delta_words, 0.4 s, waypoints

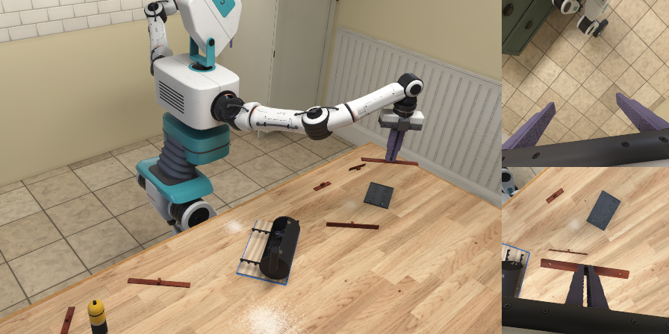R 515 802 1313, -1 100 -1, 100 1 -5, 7. L -122 746 2180, 0 100 0, -100 0 -1, 128. Base. Camera 1094, 3 55 83, 100 -6 0

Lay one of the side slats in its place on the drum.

R left 11 near 28 cw 2 close 7 L right 22 up 1 near 4 cw 2 B500500460
